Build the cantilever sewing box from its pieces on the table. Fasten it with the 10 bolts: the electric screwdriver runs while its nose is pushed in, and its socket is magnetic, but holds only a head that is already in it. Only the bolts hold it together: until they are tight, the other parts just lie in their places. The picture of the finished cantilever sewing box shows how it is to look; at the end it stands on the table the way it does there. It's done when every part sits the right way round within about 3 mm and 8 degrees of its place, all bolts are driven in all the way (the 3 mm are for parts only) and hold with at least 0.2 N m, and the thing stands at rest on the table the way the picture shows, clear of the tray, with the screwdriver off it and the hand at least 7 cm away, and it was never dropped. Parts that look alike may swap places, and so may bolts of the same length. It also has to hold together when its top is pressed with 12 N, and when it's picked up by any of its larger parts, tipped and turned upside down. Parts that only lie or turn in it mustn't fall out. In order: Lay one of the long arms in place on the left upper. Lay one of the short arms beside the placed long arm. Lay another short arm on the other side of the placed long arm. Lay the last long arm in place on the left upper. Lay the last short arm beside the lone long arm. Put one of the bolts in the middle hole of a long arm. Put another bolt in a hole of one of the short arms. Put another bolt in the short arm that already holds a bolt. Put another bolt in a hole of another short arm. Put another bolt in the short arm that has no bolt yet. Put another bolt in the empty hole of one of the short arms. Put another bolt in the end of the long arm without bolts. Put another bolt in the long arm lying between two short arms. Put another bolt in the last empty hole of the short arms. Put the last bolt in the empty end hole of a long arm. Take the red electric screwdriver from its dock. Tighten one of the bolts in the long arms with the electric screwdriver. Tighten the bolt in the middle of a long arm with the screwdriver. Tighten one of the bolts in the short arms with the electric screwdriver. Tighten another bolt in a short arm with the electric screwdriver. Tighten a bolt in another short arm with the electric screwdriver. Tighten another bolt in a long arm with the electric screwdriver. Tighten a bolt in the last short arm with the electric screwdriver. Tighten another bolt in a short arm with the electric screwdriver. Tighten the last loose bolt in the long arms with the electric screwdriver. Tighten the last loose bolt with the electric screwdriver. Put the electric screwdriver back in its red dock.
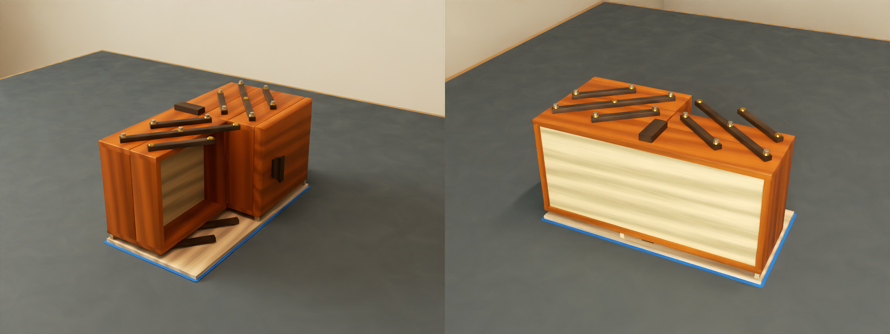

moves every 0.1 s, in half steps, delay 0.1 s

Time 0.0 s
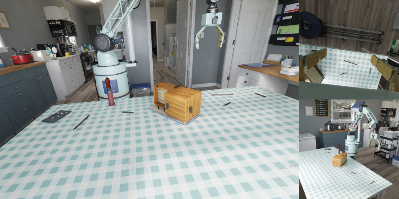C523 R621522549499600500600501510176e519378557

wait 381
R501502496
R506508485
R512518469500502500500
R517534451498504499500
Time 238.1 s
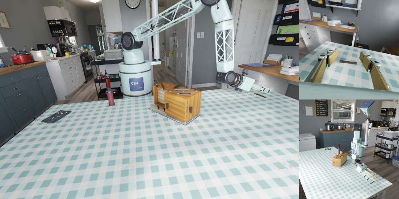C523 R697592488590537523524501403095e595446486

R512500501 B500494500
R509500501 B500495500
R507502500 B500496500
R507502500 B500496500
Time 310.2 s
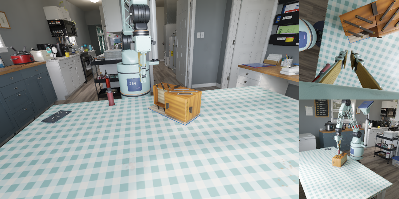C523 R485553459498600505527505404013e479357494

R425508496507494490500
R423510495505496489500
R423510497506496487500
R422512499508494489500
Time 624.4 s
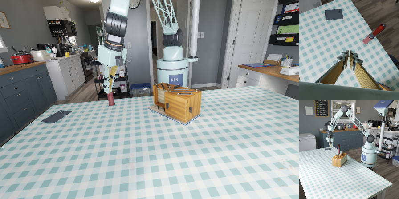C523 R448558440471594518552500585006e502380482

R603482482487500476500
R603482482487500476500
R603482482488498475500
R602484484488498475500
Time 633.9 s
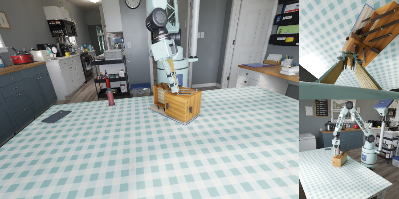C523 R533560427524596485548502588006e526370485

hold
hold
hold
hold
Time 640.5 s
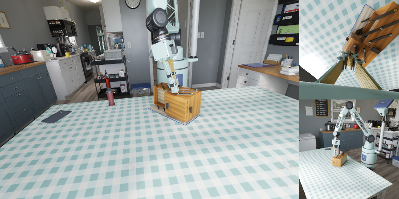C523 R533560427524596486548501588005e527370485

R500490500501500498500
R500496497
R500500497
hold
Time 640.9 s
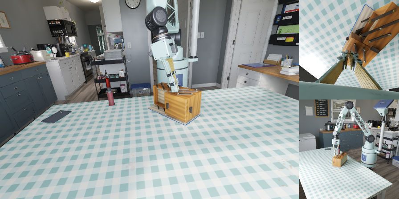C523 R533559427524596486548500588005e527370485

hold
hold
hold
hold
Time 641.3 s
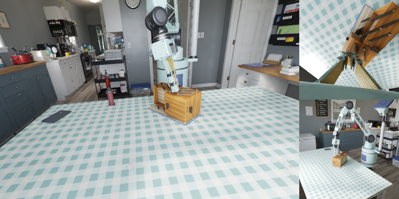C523 R533559427524596486548500588005e527370486

hold
hold
hold
R500500500501500498500
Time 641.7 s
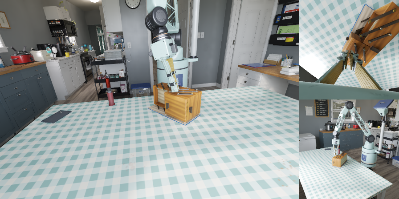C523 R533559427524596486548500588005e527370486

R500500500502500497500
hold
hold
hold
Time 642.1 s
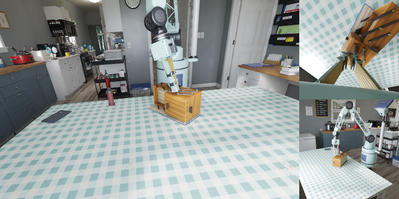C523 R533559427526596487548499588005e526370485

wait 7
R500504500
R500512500
R500514500
R500508500
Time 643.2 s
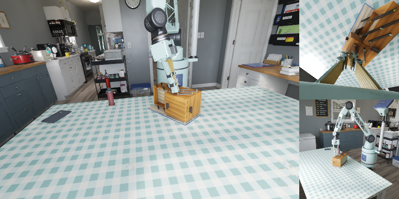C523 R533560427526596487548499588005e525371484

hold
hold
hold
hold
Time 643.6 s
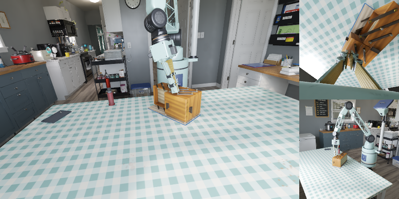C523 R533560427526596487548499588005e525371484

hold
hold
hold
hold
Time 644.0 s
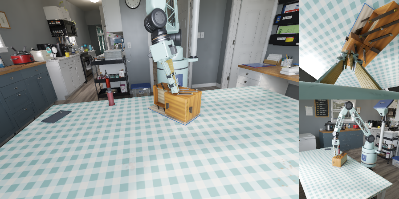C523 R533560427526596487548499588005e525371484

hold
hold
hold
hold
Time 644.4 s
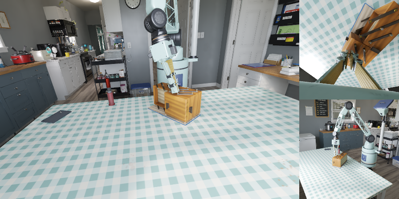C523 R533560427526596487548499588005e525371484

hold
hold
hold
hold
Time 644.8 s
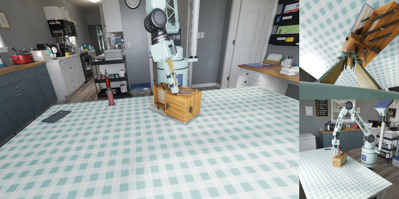C523 R533560427526596487548499588005e525371484

hold
hold
hold
hold
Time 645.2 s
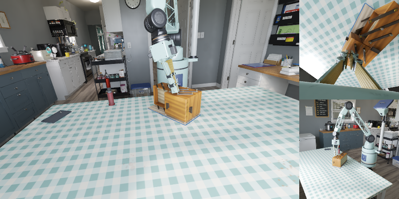C523 R533560427526596487548499588005e525371484

hold
hold
hold
hold
hold
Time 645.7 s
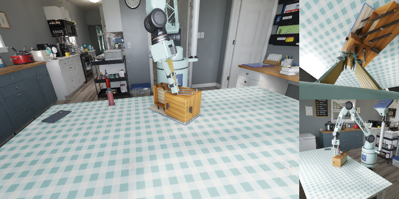C523 R533560427526596487548499588005e525371484

hold
hold
hold
hold
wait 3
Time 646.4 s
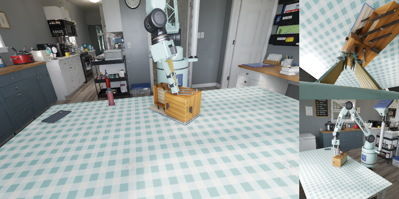C523 R533560427526596487548499588005e525371484

hold
hold
hold
hold
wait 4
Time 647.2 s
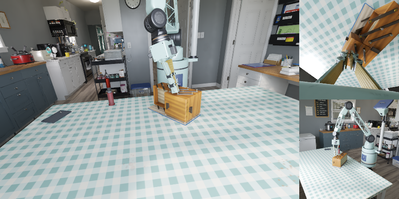C523 R533560427526596487548499588005e525371484

hold
hold
hold
hold
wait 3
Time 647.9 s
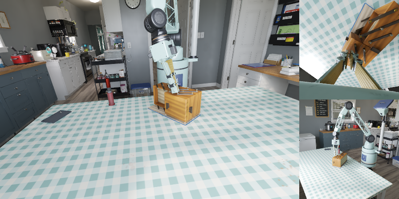C523 R533560427526596487548499588005e525371484

hold
hold
hold
hold
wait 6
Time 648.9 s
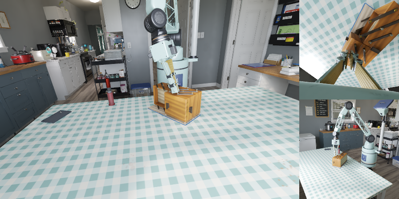C523 R533560427526596487548499588005e525371484

hold
hold
hold
hold
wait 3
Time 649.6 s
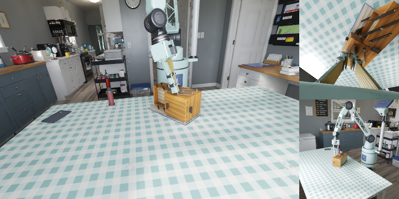C523 R533560427526596487548499588005e525371484

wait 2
R500502500
R501500498
R501498498497500500500
R503494500495500504500
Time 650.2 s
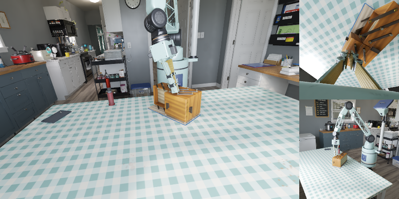C523 R533560427526596487548500588005e525371484

R503494500492500504500
R504498501493498507500
R502500501494500505500
hold
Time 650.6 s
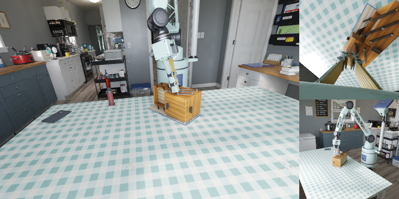C523 R534559427522596481548506587005e528369486

hold
hold
hold
hold
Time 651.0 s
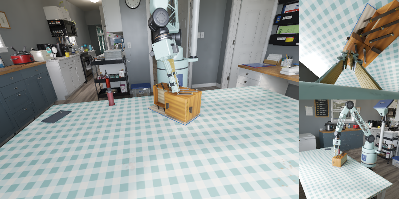C523 R534559427522596481548506588005e528369486

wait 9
R500500500503500500500
hold
R500502500503500500500
hold
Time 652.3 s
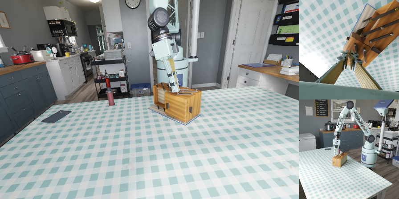C523 R534559427522596483548505588005e528369486

hold
hold
hold
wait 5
R500504500
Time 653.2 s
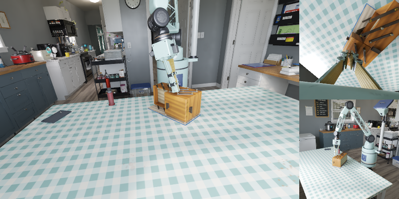C523 R534559427522596483548504588005e528369486

R500510500
R500510500
R500510500
hold
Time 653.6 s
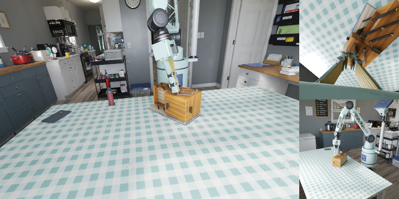C523 R534560427523596482548505588005e527370485

hold
hold
hold
hold
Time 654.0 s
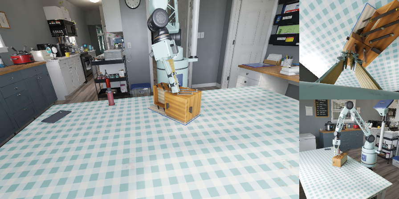C523 R534560427523596482548505588005e527370485

hold
hold
hold
hold
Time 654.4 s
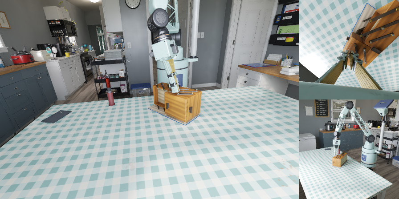C523 R534560427523596483548505588005e527370485

hold
hold
hold
hold
hold
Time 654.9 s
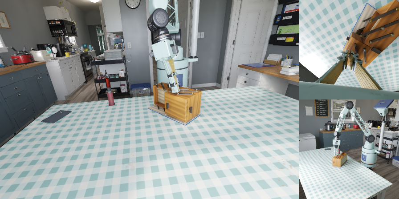C523 R534560427523596482548505588005e527370485

hold
hold
hold
hold
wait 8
